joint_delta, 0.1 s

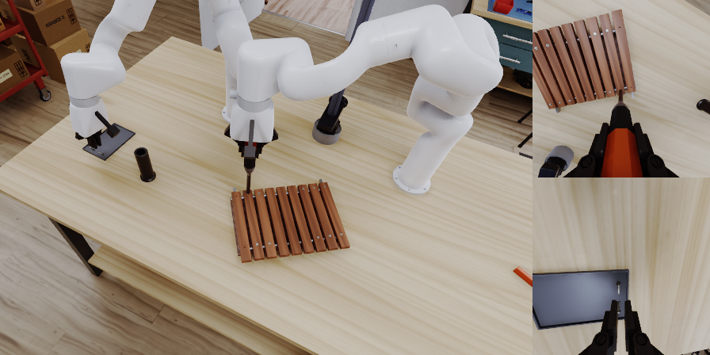R joints -53 18 14 128 -4 27 -123, 457 -640 61, 13 -6 -99, 99 -4 13, 9. L joints 22 21 37 92 -12 71 -96, 401 -118 244, -1 -1 -100, 40 -92 1, 30. Camera 958 134 887, -59 -21 -78, -42 90 8

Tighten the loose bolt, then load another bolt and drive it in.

R500500500500500501500501 L500500500503500497500470
